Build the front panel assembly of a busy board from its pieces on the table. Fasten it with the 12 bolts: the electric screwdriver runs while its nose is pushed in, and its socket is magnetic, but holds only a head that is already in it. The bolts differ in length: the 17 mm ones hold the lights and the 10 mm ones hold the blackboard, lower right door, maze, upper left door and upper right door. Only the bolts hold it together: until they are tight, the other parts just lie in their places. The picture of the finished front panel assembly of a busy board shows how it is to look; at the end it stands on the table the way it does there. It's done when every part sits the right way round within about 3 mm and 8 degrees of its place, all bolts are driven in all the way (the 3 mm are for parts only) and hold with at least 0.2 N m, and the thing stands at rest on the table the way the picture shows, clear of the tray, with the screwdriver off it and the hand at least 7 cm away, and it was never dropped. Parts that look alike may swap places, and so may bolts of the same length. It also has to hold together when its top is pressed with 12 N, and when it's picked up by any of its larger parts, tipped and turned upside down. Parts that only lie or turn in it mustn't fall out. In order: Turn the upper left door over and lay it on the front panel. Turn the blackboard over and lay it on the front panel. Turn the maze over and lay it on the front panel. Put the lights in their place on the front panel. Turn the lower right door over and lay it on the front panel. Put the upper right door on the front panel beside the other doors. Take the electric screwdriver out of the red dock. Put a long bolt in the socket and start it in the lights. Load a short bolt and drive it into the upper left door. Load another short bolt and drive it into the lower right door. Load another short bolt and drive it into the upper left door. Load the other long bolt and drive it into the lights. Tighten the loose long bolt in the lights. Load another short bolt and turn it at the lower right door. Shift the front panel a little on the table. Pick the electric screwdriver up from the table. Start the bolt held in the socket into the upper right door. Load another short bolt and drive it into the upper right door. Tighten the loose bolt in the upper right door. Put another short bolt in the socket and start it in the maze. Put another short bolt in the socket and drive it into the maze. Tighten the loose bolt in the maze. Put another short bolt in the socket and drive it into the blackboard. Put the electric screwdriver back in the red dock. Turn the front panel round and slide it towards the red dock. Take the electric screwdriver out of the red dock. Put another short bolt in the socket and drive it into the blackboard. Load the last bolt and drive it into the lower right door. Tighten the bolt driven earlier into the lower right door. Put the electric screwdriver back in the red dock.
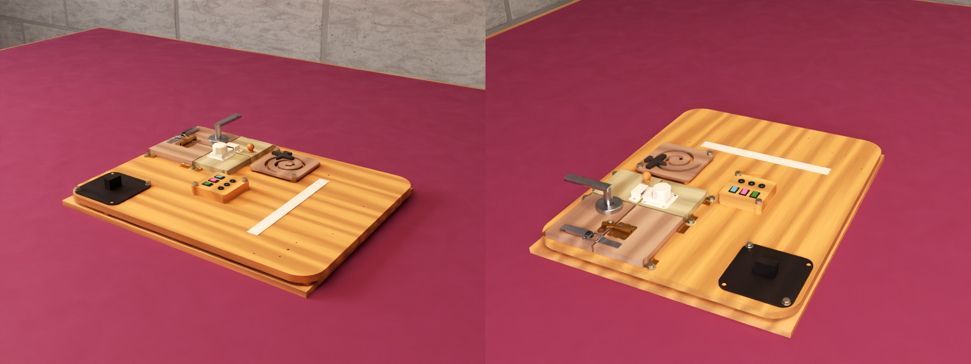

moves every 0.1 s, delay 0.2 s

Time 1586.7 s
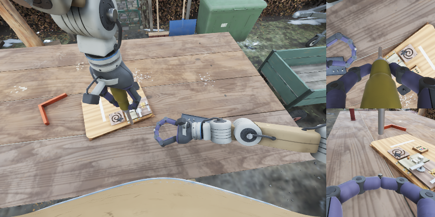C557 R489623303406531515516500599000t500493629i500506630e606582273 L470581305497600501403497523022t500519646i500481646e421493292 E500557

R494499496502501511500 L519500498
R495500497502501511500 L519501499500500499500e518501500
R495500497502501510500 L517502499
R495499497502501509500 L515503499
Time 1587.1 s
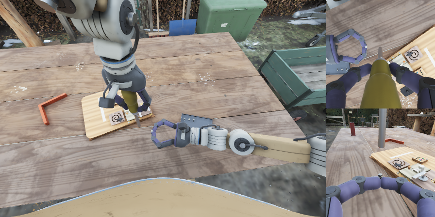C557 R487623302403515518518500598000t500493629i500506630e603588269 L478581303497600500402497520022t500519646i500481646e427494293 E500557

R496499498502500507500 L513505499
R497499498501500505500t500505497i500494498 L511507499
R498498499501501503500t500503498i500497499 L507505499
R499499498 L504503498
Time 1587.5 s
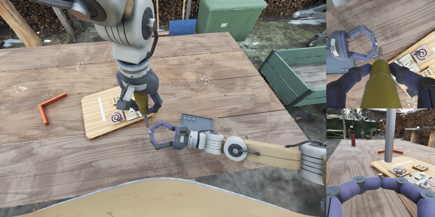C557 R485622301402503519519500598000t500493629i500506630e599592265 L484583303498600500402498520022t500519646i500481646e434495294 E500557

R499499498
L500499499
hold
hold
hold
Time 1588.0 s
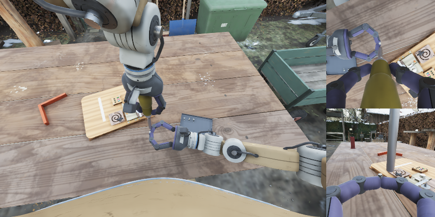C557 R485622301402500520520500598000t500493629i500506630e599593264 L486585303498600500402498520022t500519646i500481646e437496294 E500557

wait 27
L499498498500499500500
L499498496500493500500
L499499493500487500500
L498500492500484500500
L498500492500483500500
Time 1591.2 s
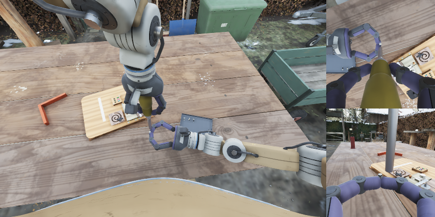C557 R485622301402500520520500598000t500493629i500506630e599593264 L486585303498600500401498516022t500519646i500481646e437497294 E500557

L499500494500484500500
L499500497500484500500
L499499499500484500500
L500499499500484500500
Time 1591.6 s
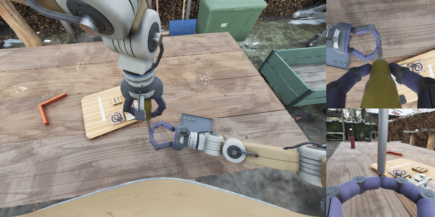C557 R485622301402500520520500598000t500493629i500506630e599593264 L486586300498600500401498489022t500519646i500481646e436498295 E500557

L500499498500484500500e502501500
L500498498500485500500
L500498498500491500500
L499498498
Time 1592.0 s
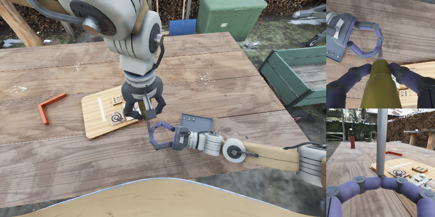C557 R485622301402500520520500598000t500493629i500506630e599593264 L486587300498600499405497468022t500519646i500481646e436499296 E500557

L498498498
hold
L498499499
L499499500
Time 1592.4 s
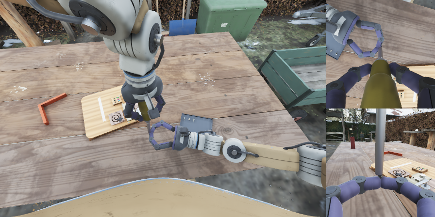C557 R485622301402500520520500598000t500493629i500506630e599593264 L486586299498600499408497461022t500519646i500481646e436499296 E500557

hold
L500499499
hold
L500499498
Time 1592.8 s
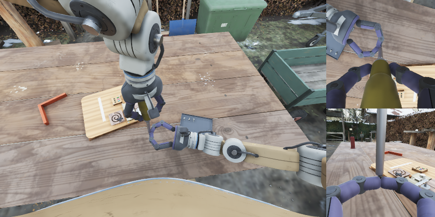C557 R485622301402500520520500598000t500493629i500506630e599593264 L486587300498600499408497461022t500519646i500481646e436500296 E500557

hold
L499499497
L498499498
hold
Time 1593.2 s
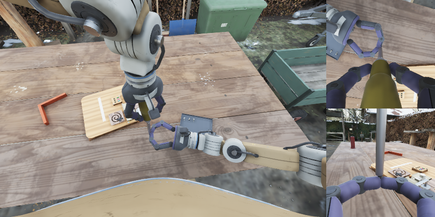C557 R485622301402500520520500598000t500493629i500506630e599593264 L486587300498600499408497461022t500519646i500481646e437500296 E500557

L498499500
L499499500
hold
hold
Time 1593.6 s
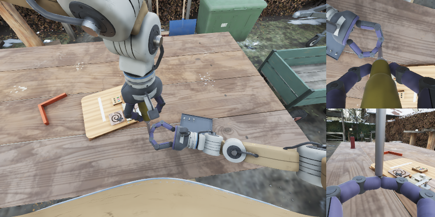C557 R485622301402500520520500598000t500493629i500506630e599593264 L486587300498600499408497461022t500519646i500481646e436500296 E500557

hold
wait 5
L499498499501505500500
L499498499501512500500
L499498499500517500500
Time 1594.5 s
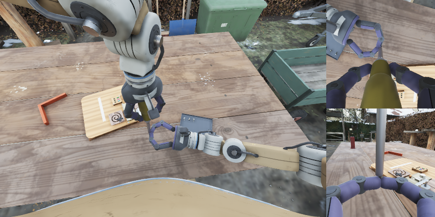C557 R485622301402500520520500598000t500493629i500506630e599593264 L486587300498600499408497461022t500519646i500481646e436500296 E500557

L499498499500518500500
L499498499500518500500
L499499498500518500500
L498499498500517500500
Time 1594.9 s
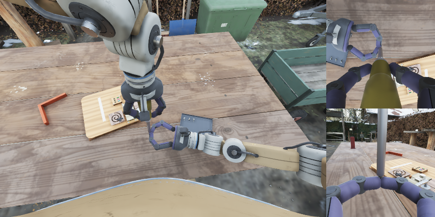C557 R485622301402500520520500598000t500493629i500506630e599593264 L486587300497600500401497485022t500519646i500481646e436499296 E500557

L498498499500517500500
L498498499500518500500e500495497
L499498499500518500500
L499498499500518500500
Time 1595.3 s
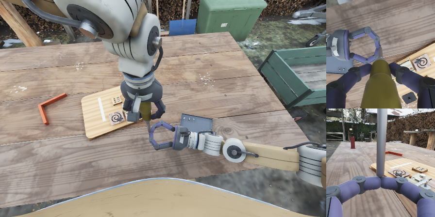C557 R485622301402500520520500598000t500493629i500506630e599593264 L486587300497600500401498512022t500519646i500481646e436498295 E500557

L499498499500517500500
L499498499500517500500
L499498499500517500500
L498498499501518500500
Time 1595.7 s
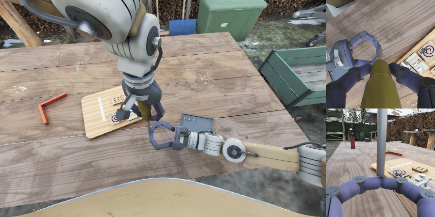C557 R485622301402500520520500598000t500493629i500506630e599593264 L486587300498600500407498538022t500519646i500481646e436497294 E500557

L498498499501518500500
L498498499500517499500
L499498499500518500500
L499498499500518500500e501495497
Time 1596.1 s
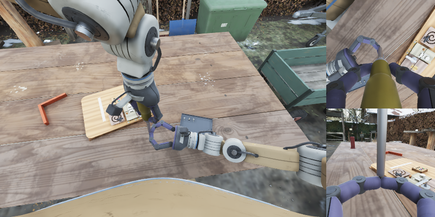C557 R485622301402500520520500598000t500493629i500506630e599593264 L485587300498600501419497558022t500519646i500481646e436496294 E500557

L499498499500517500500
L499498499500507500500
L500498498500492500500
L500498498501484499500
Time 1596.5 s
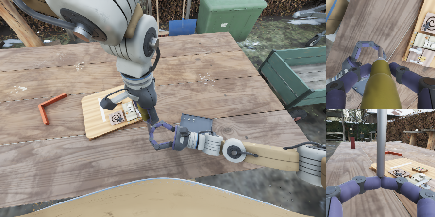C557 R485622301402500520520500598000t500493629i500506630e599593264 L485587300498600501438498579022t500519646i500481646e436494293 E500557

L500498499501482499500
L500498499500482500500
L500499499500482500500
L500499499500482500500
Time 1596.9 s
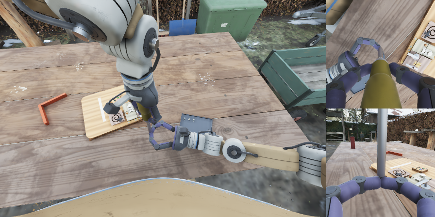C557 R485622301402500520520500598000t500493629i500506630e599593264 L486587300499600502422498563022t500519646i500481646e436495293 E500557

L499498499500482500500
L499498499500482500500
L499498499500482500500
L499499498500483500500e500501501
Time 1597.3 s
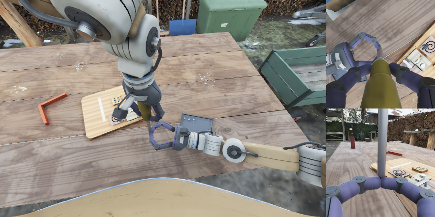C557 R485622301402500520520500598000t500493629i500506630e599593264 L486587300498600501408498540022t500519646i500481646e436497294 E500557

L499499498500483500500
L500498498500482500500
L500498498500482500500
L500498499500483500500
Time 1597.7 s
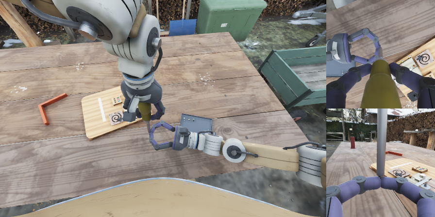C557 R485623301402500520520500598000t500493629i500506630e599593264 L485587300497600500402497518022t500519646i500481646e436497295 E500557

L500498499500483500500
L500498499500482500500
L500498499500482500500
L500498499500483500500
